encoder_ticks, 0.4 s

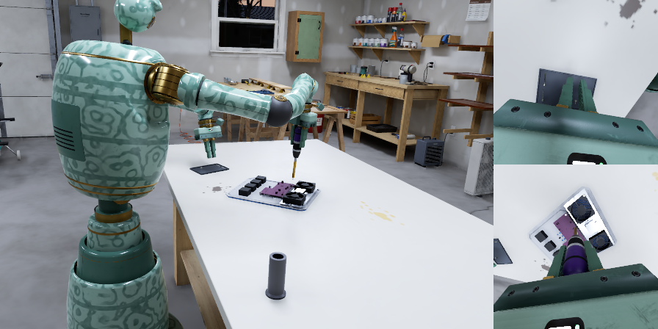R joints 76 53 -58 82 120 -122 -110, 547 -374 202, 2 8 -100, -7 -99 -8, 32. L joints 80 23 -91 83 109 -78 158, 503 38 77, -6 -31 -95, -98 21 0, 12. Torso joints 306. Base. Camera -716 -1223 557, 72 63 -28, 66 -75 4
2914,2651,1390,2977,3418,658,796,32,2962,2311,1013,2992,3292,1157,3842,12,306,0,0,2048

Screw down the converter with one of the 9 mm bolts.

2890,2643,1393,2928,3347,671,739,0,2995,2319,922,3018,3226,1080,3952,12,306,0,0,2048
